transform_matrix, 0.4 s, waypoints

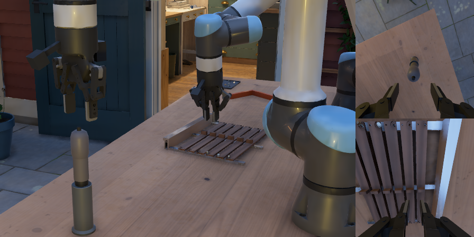R 447 26 82, 0 -19 -98, 99 -16 3, 21. L 511 643 255, 0 0 -100, 92 -39 0, 63. Camera 13 1418 513, 35 -89 -29, -93 -37 1
right matrix: 0.164 0.986 -0.003 0.447 0.968 -0.162 -0.193 0.026 -0.191 0.029 -0.981 0.082; gripper: 0.021
left matrix: 0.392 0.920 -0.004 0.511 0.920 -0.392 0.001 0.643 -0.001 -0.004 -1.000 0.255; gripper: 0.063

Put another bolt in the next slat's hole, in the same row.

right matrix: 0.189 0.981 0.036 0.479 0.980 -0.191 0.054 -0.118 0.060 0.025 -0.998 0.079; gripper: 0.020
left matrix: 0.392 0.920 -0.005 0.511 0.920 -0.392 0.002 0.643 0.000 -0.005 -1.000 0.256
